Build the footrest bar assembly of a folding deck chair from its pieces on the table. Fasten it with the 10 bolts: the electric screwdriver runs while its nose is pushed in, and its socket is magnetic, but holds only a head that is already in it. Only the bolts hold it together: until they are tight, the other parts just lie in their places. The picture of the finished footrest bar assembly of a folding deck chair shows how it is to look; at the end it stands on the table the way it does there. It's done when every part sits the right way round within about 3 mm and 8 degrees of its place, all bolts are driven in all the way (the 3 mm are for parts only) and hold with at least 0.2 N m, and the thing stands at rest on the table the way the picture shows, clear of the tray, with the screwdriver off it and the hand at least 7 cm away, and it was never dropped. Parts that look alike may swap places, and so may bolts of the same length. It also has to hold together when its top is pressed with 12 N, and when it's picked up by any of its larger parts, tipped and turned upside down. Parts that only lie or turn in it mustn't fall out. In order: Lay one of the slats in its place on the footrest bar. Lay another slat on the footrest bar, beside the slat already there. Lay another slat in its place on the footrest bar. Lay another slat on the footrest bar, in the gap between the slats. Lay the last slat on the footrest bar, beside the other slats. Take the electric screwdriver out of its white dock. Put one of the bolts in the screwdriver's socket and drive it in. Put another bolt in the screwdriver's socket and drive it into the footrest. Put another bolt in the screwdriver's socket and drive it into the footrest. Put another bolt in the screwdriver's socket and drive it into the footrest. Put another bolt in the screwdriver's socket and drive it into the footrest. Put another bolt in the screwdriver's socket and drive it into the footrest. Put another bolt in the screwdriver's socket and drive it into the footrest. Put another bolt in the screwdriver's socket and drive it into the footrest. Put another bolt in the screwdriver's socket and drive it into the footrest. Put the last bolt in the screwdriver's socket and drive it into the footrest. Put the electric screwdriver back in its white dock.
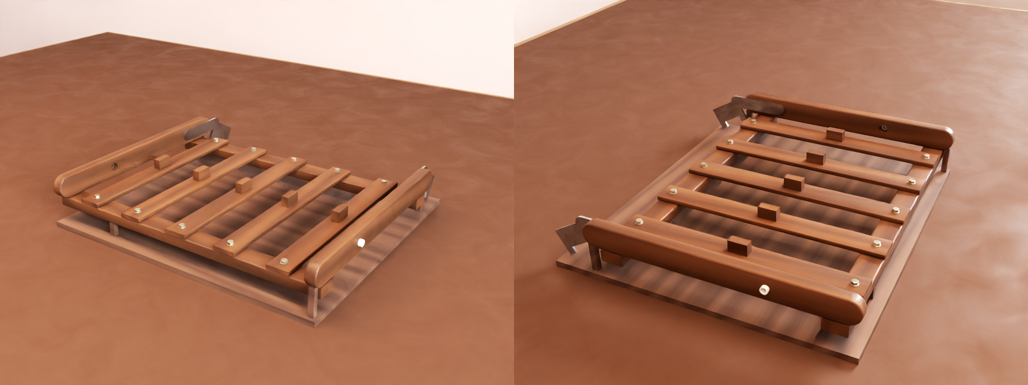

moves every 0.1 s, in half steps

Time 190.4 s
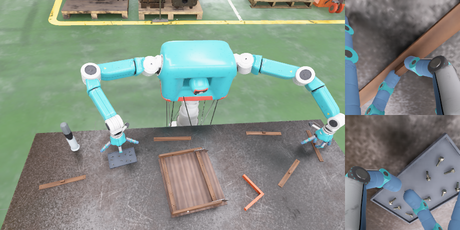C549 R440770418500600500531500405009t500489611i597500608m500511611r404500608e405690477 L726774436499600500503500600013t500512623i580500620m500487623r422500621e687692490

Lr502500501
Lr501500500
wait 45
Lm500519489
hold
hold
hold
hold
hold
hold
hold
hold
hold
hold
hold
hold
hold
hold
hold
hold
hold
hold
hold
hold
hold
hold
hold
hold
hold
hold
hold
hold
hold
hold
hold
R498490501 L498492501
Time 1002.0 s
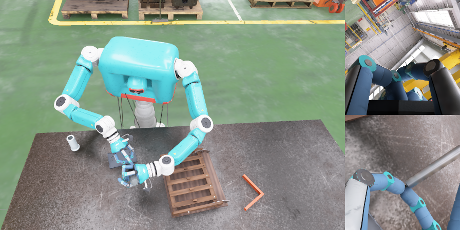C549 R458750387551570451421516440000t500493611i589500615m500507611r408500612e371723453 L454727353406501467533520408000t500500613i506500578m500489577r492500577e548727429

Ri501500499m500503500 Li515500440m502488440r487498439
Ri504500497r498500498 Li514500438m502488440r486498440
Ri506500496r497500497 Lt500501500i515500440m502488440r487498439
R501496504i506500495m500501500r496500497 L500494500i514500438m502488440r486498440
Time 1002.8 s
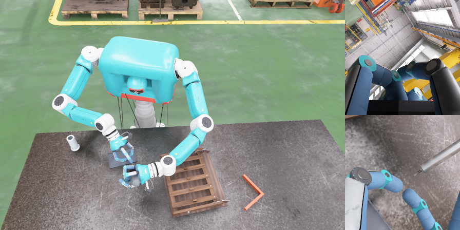C549 R456750391551571452422514439006t500491611i595500609m500510611r404500609e369723454 L456725351406500466534518408000t500500613i506500578m500489577r492500577e548726428

R486506536495482518500 L547468508488498494500i515500440m502488440r487498439
R490512534493470529500t500498500m500502500 L564464521483498493500i514500438m502488440r486498440
R493514529489458540500 L581464531476498490500i515500440m502488440r487498439
R497516524488448545500 L591468539473498490500i514500438m502488440r486498440
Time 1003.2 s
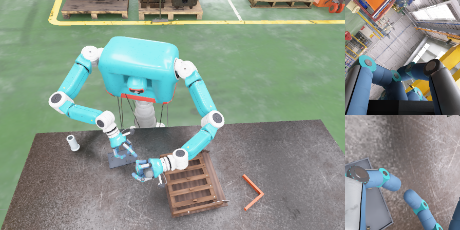C549 R454753398544580459440492421010t500488611i596500608m500512611r404500609e366719453 L471718356407501464536501407000t500500614i506500578m500489577r492500577e562724432

R500518522490442549500 L594472544472498488500i515500440m502488440r487498439
R502520520492438547500 L594478544472498488500i514500438m502488440r486498440
R503522522495434545500 L594484544472498488500i515500440m502488440r487498439
R502522523497432544500 L594490544472498488500i514500438m502488440r486498440
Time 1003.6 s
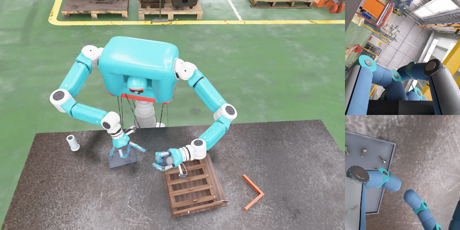C549 R454759402530591472489474404010t500488611i596500608m500512611r404500609e371711449 L492715365408501462537478410000t500500614i506500578m500489577r492500577e580723444

R500522522499432540500 L596494543470498489500i515500440m502488440r487498439
R500522522502430538500e537474486 L597500544470498489500i514500438m502488440r486498440
R502522520504428534500 L597504544472498488500i515500440m502488440r487498439
R502520520507428531500 L598508546472498488500i514500438m502488440r486498440
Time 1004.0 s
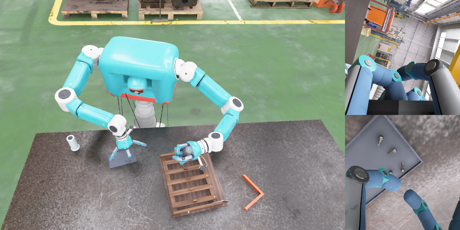C549 R454765407516598486546480414010t500488611i596500608m500512611r404500609e379706446 L513716375409501459536456418000t500500614i506500578m500489577r492500577e592725459

R502520520511430529500 L595514546472498488500i515500440m502488440r487498439
R504522519510434525500 L594518544473498490500i514500438m502488440r486498440
R503522515508446519500 L588522538475498488500i515500440m502488440r487498439
R500520510508460514500 L577526534478498489500i514500438m502488440r486498440
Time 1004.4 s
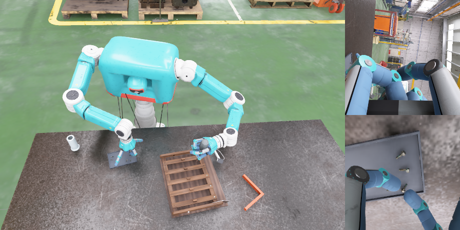C549 R454770410502600497581497442010t500488611i596500608m500512611r404500609e388706445 L533721384410501457533438429000t500500614i506500578m500489577r492500577e598729475

R500514507506476508500 L559528525483498493500i515500440m502488440r487498439
R499510506502488503500 L540528516488500496500i514500438m502488440r486498440
L520522508493500497500i515500440m502488440r487498439
L508516504i514500438m502488440r486498440
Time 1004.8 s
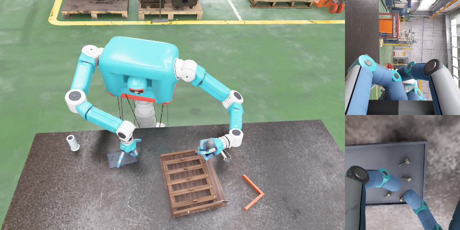C549 R454773411499600499586500449010t500488611i596500608m500512611r404500609e391707445 L540727387410500457531431434000t500500614i506500578m500489577r492500577e598733481

L501510502i515500440m502488440r487498439
L501506502i514500438m502488440r486498440
Li515500440m502488440r487498439
Li514500438m502488440r486498440
Li515500440m502488440r487498439
L498494501i514500438m502488440r486498440
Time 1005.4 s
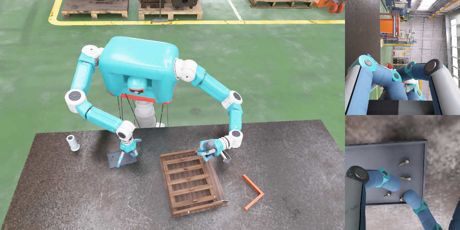C549 R454773411500600499586500449010t500488611i596500608m500512611r404500609e391707445 L540729387410500457532432434000t500500614i506500578m500489577r492500577e598735482

Li515500440m502488440r487498439
Li514500438m502488440r486498440
Li515500440m502488440r487498439
Li514500438m502488440r486498440
Li515500440m502488440r487498439
Li514500438m502488440r486498440
Li515500440m502488440r487498439
Li514500438m502488440r486498440
Li515500440m502488440r487498439
Li514500438m502488440r486498440
Li515500440m502488440r487498439
Li514500438m502488440r486498440
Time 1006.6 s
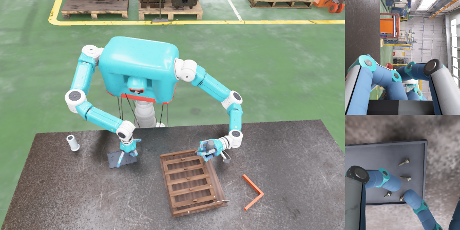C549 R454773411500600499586500449010t500488611i596500608m500512611r404500609e391707445 L540729387410500457532432434000t500500614i506500578m500489577r492500577e598735481

Li515500440m502488440r487498439
Li514500438m502488440r486498440
Li515500440m502488440r487498439
Li514500438m502488440r486498440
Li515500440m502488440r487498439
Li514500438m502488440r486498440
Li515500440m502488440r487498439
Li514500438m502488440r486498440
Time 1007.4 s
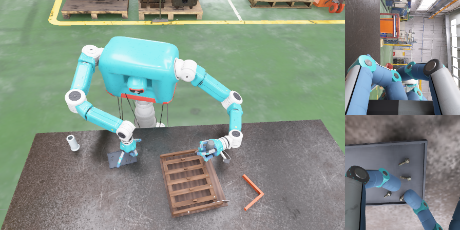C549 R454773411500600499586500449010t500488611i596500608m500512611r404500609e391707445 L540729387410500457532432434000t500500614i506500578m500489577r492500577e598735481

Li515500440m502488440r487498439
Li514500438m502488440r486498440
Li515500440m502488440r487498439
Li514500438m502488440r486498440
Li515500440m502488440r487498439
Li514500438m502488440r486498440
Li515500440m502488440r487498439
Li514500438m502488440r486498440
Li515500440m502488440r487498439
Li514500438m502488440r486498440
Li515500440m502488440r487498439
Li514500438m502488440r486498440
Li515500440m502488440r487498439
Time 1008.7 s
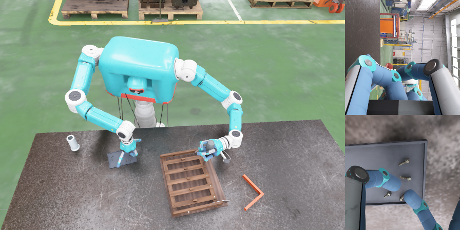C549 R454773411500600499586500449010t500488611i596500608m500512611r404500609e391707445 L540729387410500457532432434000t500500614i506500578m500489577r492500577e598735481

Li514500438m502488440r486498440
Li515500440m502488440r487498439
Li514500438m502488440r486498440
Li515500440m502488440r487498439
Li514500438m502488440r486498440
Li515500440m502488440r487498439
Li514500438m502488440r486498440
Li515500440m502488440r487498439
Li514500438m502488440r486498440
Li515500440m502488440r487498439
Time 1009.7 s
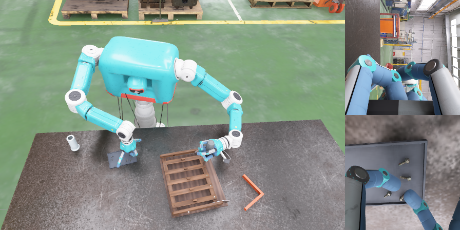C549 R454773411500600499586500449010t500488611i596500608m500512611r404500609e391707445 L540729387410500457532432434000t500500614i506500578m500489577r492500577e598735481

Li514500438m502488440r486498440
Li515500440m502488440r487498439
Li514500438m502488440r486498440
Li515500440m502488440r487498439
Li514500438m502488440r486498440
Li515500440m502488440r487498439
Lt500501500i514500438m502488440r486498440
L501496502i515500440m502488440r487498439
Li514500438m502488440r486498440
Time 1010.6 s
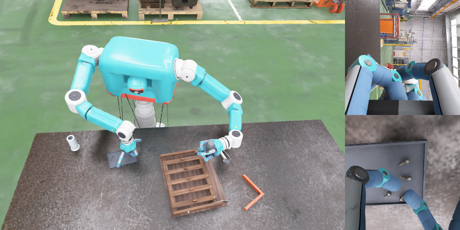C549 R454773411500600499586500449010t500488611i596500608m500512611r404500609e391707445 L540729387410500457532432434000t500500614i506500578m500489577r492500577e598735481

L501496502i515500440m502488440r487498439
L501498502t500499500i514500438m502488440r486498440
Li515500440m502488440r487498439
L500498503i514500438m502488440r486498440
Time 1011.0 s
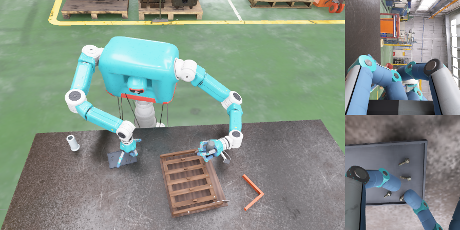C549 R454773411500600499586500449010t500488611i596500608m500512611r404500609e391707445 L540729387410500457532432434000t500500614i506500578m500489577r492500577e598735481

L500500503i515500440m502488440r487498439
Li514500438m502488440r486498440
L498498501i515500440m502488440r487498439
Li514500438m502488440r486498440
